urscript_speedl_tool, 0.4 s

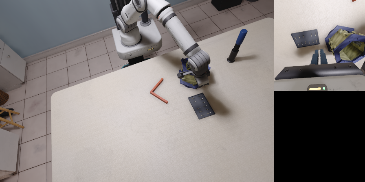R 200 789 489, 17 98 11, -21 -7 97, 6. Base. Camera 937, -15 85 51, 98 17 0

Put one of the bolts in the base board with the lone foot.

speedl(in_tool([-0.073, 0.124, -0.033, 0.01, 1.03, 0.21]), a=5)
rq_move(254)
set_base([0.000, 0.000, 0.000])
